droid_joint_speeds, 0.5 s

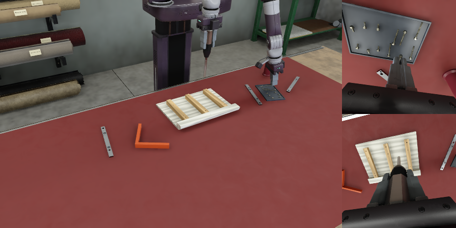R joints -6 24 17 109 0 30 7, 423 -150 1050, 0 0 -100, 1 100 0, 33. L joints 1 56 52 49 -31 22 99, 489 239 798, 7 19 -98, -95 32 0, 2. Torso joints 823. Base. Camera 1404 -870 1543, -71 40 -58, 48 88 1

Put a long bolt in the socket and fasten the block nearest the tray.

[0.00, 0.00, 0.00, 0.00, 0.00, 0.00, 0.00, 0.75, 0.00, -0.04, 0.00, 0.03, 0.01, 0.01, -0.02, 0.96, 0.000, 0.000, 0.000, 0.000]
